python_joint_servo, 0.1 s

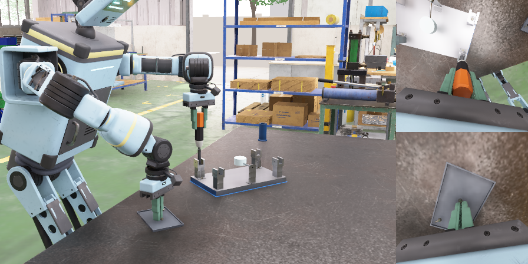R joints 111 47 -124 99 -97 56 69, 464 -289 15, 0 0 -100, -25 -97 0, 3. L joints 109 24 -85 96 -93 94 29, 491 75 219, 1 0 -100, -68 -73 0, 30. Torso joints 445. Base. Camera 919 -1448 558, -27 94 -22, 96 27 0
right.servo_j([1.933, 0.817, -2.161, 1.731, -1.696, 0.977, 1.210])
right.gripper.move(0.003)
left.servo_j([1.904, 0.414, -1.482, 1.678, -1.617, 1.640, 0.508])
left.gripper.move(0.030)
torso.move(0.445)
base.move(0.000, 0.000, 0.000)

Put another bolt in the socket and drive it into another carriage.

right.servo_j([1.934, 0.816, -2.160, 1.729, -1.694, 0.978, 1.208])
right.gripper.move(0.000)
left.servo_j([1.895, 0.415, -1.489, 1.678, -1.624, 1.631, 0.501])
left.gripper.move(0.000)
